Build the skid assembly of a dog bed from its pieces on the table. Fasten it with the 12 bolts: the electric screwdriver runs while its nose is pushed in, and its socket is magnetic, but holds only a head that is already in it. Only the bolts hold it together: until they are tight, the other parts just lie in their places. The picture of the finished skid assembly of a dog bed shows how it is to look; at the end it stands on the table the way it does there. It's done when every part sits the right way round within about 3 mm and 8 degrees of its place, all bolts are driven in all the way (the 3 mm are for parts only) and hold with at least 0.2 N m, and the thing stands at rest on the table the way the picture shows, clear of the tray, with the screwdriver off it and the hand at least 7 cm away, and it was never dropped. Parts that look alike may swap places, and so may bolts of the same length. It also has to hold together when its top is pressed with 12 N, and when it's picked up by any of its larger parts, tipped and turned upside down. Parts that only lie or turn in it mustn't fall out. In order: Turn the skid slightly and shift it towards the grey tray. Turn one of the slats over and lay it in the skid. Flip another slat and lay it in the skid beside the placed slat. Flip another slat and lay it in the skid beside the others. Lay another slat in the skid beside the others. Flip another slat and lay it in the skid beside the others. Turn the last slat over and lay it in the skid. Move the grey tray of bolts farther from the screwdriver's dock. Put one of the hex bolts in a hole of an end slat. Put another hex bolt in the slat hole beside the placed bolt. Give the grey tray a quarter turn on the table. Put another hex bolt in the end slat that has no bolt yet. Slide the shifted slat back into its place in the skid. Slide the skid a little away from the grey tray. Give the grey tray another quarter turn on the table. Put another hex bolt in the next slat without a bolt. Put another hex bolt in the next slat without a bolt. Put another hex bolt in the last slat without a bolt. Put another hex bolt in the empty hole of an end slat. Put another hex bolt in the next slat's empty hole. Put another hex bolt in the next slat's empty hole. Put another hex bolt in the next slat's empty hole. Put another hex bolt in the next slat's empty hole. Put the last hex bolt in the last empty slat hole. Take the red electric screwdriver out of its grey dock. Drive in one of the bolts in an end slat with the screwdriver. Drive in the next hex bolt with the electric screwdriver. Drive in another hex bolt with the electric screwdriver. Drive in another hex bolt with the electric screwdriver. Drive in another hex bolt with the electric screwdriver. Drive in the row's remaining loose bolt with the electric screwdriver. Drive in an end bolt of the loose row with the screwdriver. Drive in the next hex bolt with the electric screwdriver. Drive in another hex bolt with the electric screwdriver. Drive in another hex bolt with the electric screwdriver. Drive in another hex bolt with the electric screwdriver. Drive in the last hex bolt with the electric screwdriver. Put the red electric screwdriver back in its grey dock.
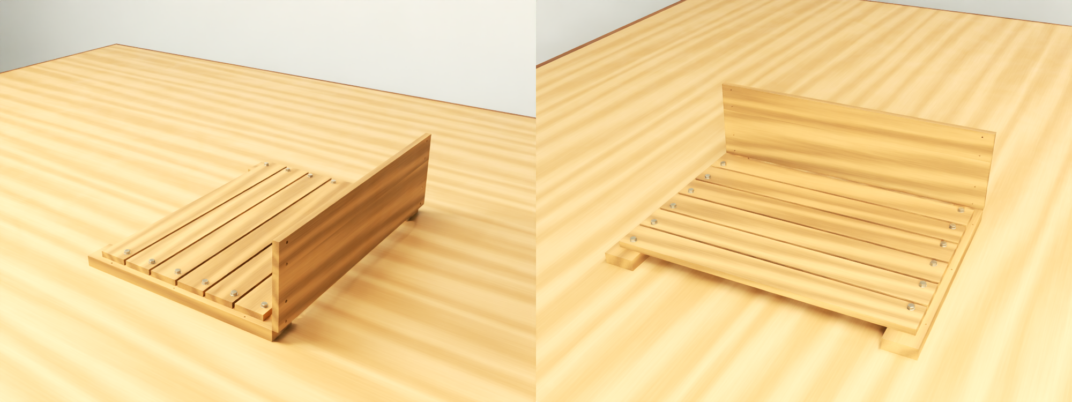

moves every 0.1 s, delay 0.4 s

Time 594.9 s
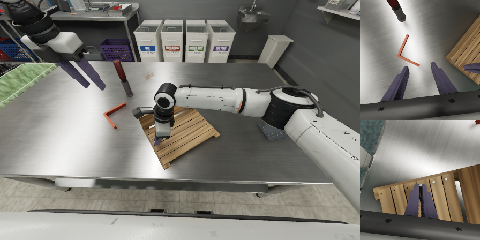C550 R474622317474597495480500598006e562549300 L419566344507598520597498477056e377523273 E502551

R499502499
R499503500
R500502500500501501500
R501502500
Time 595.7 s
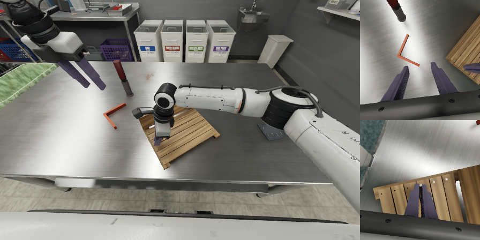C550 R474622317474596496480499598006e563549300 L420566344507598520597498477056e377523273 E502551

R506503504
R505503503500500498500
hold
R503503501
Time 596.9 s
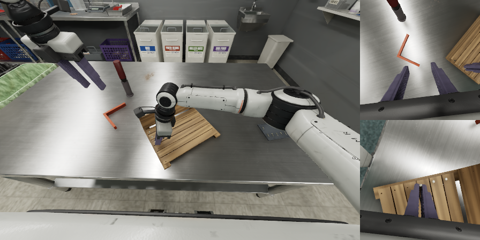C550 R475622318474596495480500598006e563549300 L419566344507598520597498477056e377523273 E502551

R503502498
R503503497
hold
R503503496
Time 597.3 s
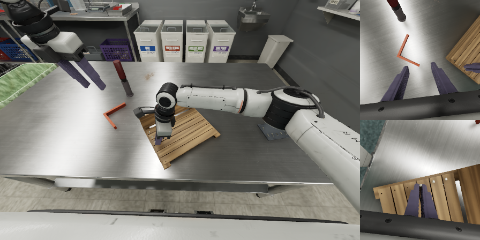C550 R475622317474596495480499598006e563549300 L420566344507598520597498477056e377523273 E502551

R503503495
R502503495
R501502496
R501500497499500499500
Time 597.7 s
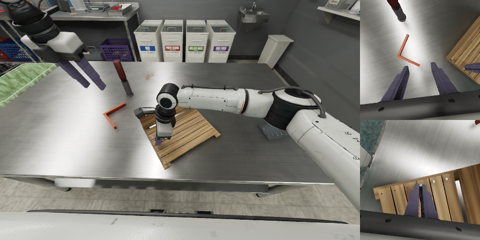C550 R475622317473596496480499598006e564549300 L420566344507598520597498477056e377523273 E502551

R500499498499501499500
R500500500
R500502501500501500500
hold
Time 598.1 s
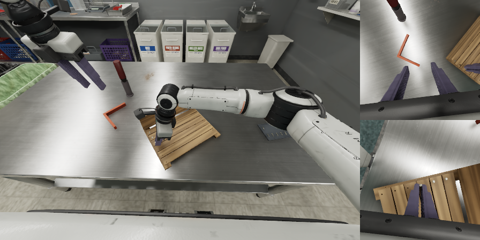C550 R475622317474596496480499598006e564549300 L420566344507598520597498477056e377523273 E502551

R500502500500501500500
R500503500
hold
R500502500
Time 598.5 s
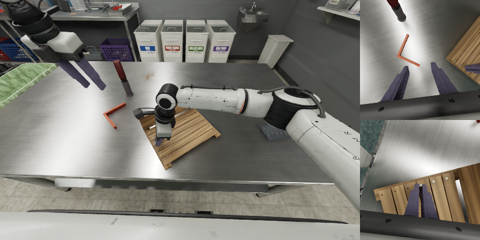C550 R475622317474597496482500598006e564549300 L419566344507598520597498477056e377523273 E502551

hold
hold
R499502499
R499502498
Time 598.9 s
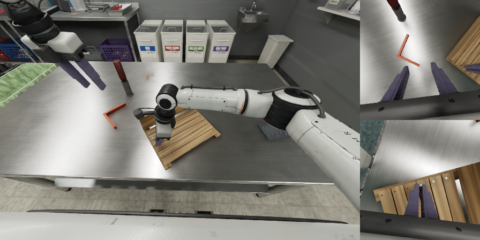C550 R475622317474597496482500598006e564549300 L420566344507598520597498477056e377523273 E502551

R498502498
R497502498
R496502497
R495501497
hold
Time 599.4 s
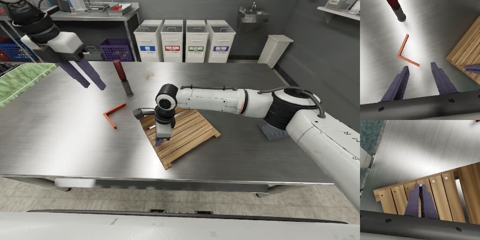C550 R475622316475597496483499598006e563549300 L419566344507598520597498477056e377523273 E502551

R496501498
R498501499
R499501499
R500501500500501501500
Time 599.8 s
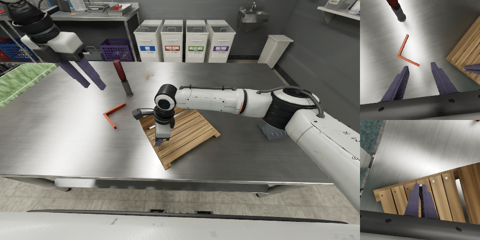C550 R475622316475597496483499599006e562549300 L419566344507598520597498477056e377523273 E502551

R501502500
hold
hold
hold
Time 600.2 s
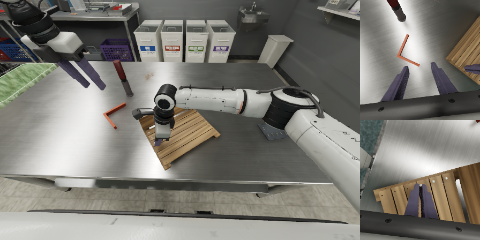C550 R475622316475597496483499599006e563549300 L419566344507598520597498477056e377523273 E502551

hold
R500502501
R499502500
R499502501
R498502502
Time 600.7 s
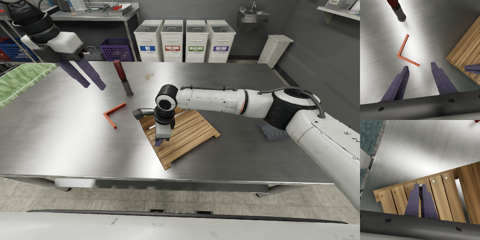C550 R475622316474596496484499599006e564549300 L420566344507598520597498477056e377523273 E502551

R497502502
R496502502
R496501503
R497501502
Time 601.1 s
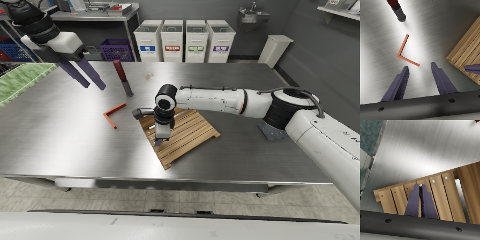C550 R474622316474597496484500599006e563549300 L419566344507598520597498477056e377523273 E502551

R499501501
R500501500500500501500
R501501500
R501502500
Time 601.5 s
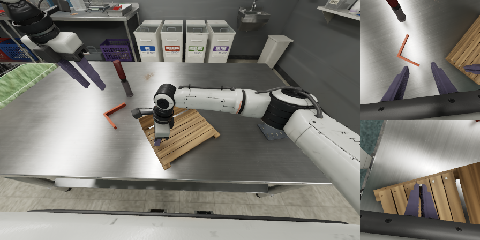C550 R474622317475597496483500599006e562549300 L419566344507598520597498477056e377523273 E502551

hold
hold
hold
R501502501
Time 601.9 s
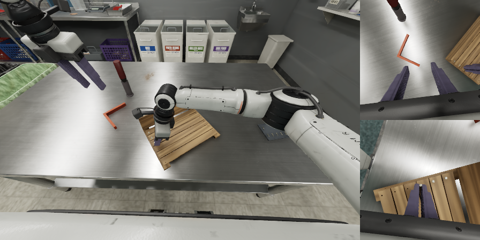C550 R474622317474596496483500599006e563550300 L420566344507598520597498477056e377523273 E502551

R501502502
R500502502
R500502503
R501502504
R501502505
R501502506501500500500
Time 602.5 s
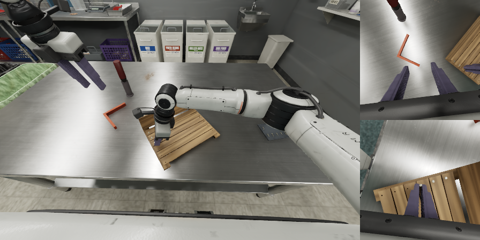C550 R474622317474596496483500599006e563550300 L420566344507598520597498477056e377523273 E502551

R501502507
R501502505
hold
R501501503501500500500
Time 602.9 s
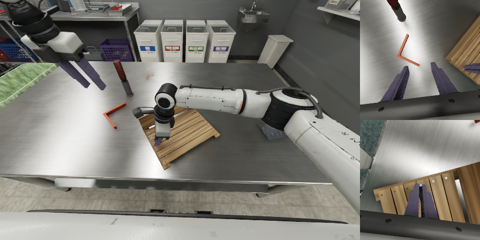C550 R474622317474596495483501598006e562550300 L420566344507598520597498477056e377523274 E502551

hold
hold
hold
hold
